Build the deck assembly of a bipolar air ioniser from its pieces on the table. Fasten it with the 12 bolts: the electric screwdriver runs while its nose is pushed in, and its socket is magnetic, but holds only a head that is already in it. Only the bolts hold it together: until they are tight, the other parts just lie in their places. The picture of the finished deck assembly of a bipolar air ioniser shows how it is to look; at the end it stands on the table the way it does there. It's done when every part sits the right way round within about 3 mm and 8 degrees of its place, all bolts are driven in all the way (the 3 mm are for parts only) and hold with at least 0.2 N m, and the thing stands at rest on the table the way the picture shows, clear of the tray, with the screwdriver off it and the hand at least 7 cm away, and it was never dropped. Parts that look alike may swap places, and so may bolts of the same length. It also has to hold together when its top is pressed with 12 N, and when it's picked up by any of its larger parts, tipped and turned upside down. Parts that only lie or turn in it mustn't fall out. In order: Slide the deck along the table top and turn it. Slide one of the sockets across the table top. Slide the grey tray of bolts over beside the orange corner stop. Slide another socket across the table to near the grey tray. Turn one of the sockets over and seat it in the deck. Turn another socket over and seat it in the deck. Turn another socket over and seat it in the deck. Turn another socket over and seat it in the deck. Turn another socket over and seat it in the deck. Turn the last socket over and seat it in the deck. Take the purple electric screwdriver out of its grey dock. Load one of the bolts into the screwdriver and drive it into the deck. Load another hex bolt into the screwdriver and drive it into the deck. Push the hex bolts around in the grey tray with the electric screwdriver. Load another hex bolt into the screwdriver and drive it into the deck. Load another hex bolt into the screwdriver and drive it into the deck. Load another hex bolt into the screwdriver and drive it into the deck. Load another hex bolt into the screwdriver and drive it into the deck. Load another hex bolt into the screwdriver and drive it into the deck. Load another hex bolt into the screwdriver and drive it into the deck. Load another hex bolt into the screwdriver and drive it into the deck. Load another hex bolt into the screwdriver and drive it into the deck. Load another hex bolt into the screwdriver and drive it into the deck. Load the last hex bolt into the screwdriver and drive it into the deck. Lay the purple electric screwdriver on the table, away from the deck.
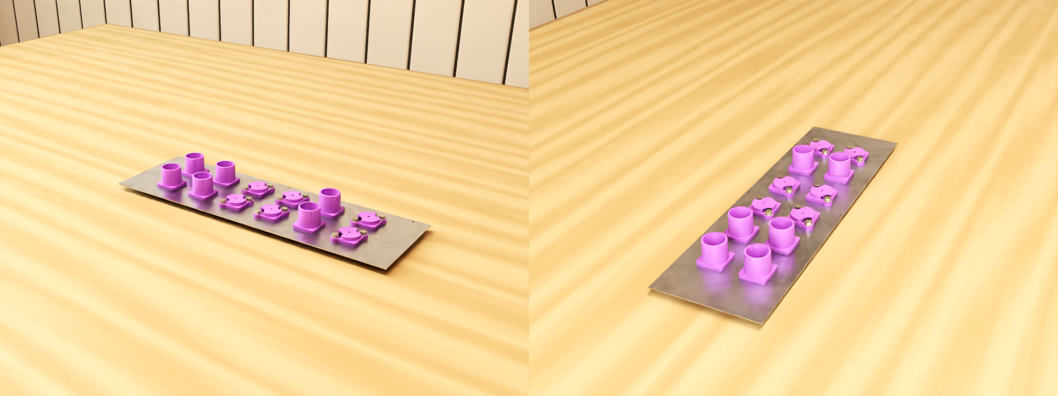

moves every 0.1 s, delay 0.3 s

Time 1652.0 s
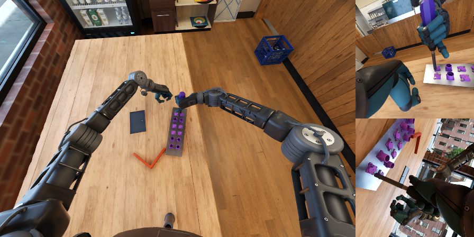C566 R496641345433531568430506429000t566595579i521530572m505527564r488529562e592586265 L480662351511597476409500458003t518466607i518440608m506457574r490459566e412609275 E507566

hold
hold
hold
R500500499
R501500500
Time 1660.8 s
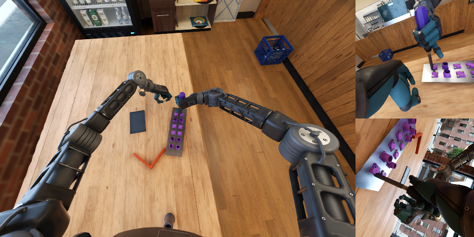C566 R498645351433532568430505429000t566595579i521530573m505527564r488529562e593589271 L479664354509597477404502471003t518466607i518440608m506457574r490459566e413611280 E507566

R499497489510500499500e514500494 L484502486502523499500
R498497485513500498500 L483503486502523499500e498496504
R498498483515500498500 L483504486502523499500
R498499482516500498500 L483504486502523499500
R498499483515500498500 L483505485502524498500
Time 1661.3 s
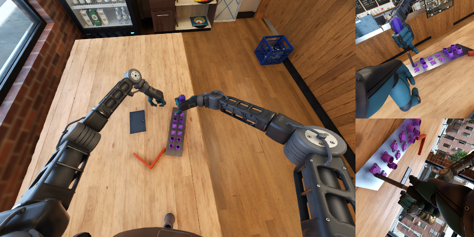C566 R498644347434523571430516430000t566595579i521530573m505527564r488529562e599589269 L470665346502598479401505514003t518466607i518440608m506457574r490459566e412609282 E507566

R498499487512500499500 L483506486502524498500
R498497491508500499500 L483507487502523499500
R500493496 L483508487503523499500
R500489500500500500500 L483509487503523499500
R500483502495500500500 L483509486502523499500
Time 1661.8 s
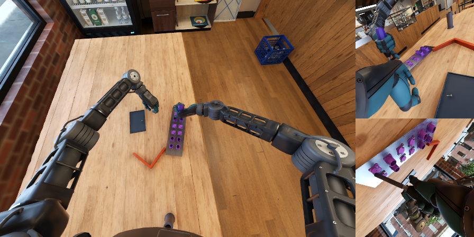C566 R495640333434507575431534436000t566595579i521530573m505527564r488529562e603591257 L458666333497599484417506556003t518466607i518440608m506457574r490459566e410606276 E507566

R500477503491500501500 L483509486502522499500
R501478509488500501500 L485508487502521499500
R502484514486500501500 L487507490502518499500e493498498
R502488519485500501500 L492504495501510500500
R502490521486500501500 L498501499500503500500
